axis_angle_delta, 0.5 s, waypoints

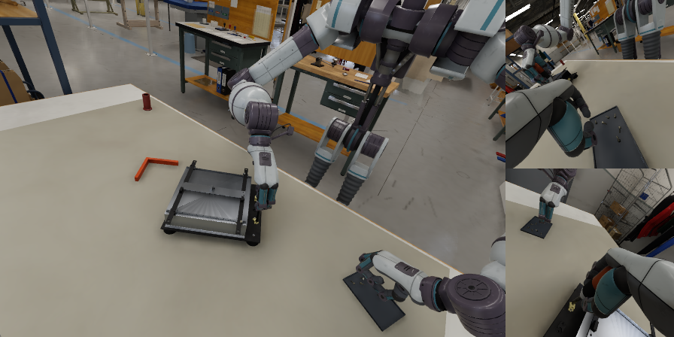R 600 -74 136, 1 1 -100, 70 71 1, 22, tips 20 33 153, 33 77 154, 9 74 154. L 562 290 57, -5 -15 -99, 33 93 -16, 1, tips 24 -43 133, 27 -75 135, 8 -54 93. Base. Camera 1074 167 652, -68 -42 -60, -61 78 15

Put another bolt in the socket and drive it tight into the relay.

right position: 0.1 0.0 -0.5; rotation: -0.51 0.86 0.08 0.1; gripper: 0.7; thumb: 0.4 2.5 -0.7; index: -0.2 -1.6 -0.6; middle: 0.0 -0.5 -0.2
left position: 0.0 0.0 0.0; gripper: 0.2; thumb: 0.0 0.0 0.0; index: 0.0 0.0 0.0; middle: 0.0 0.0 0.0
base: 0.0 0.0 0.0
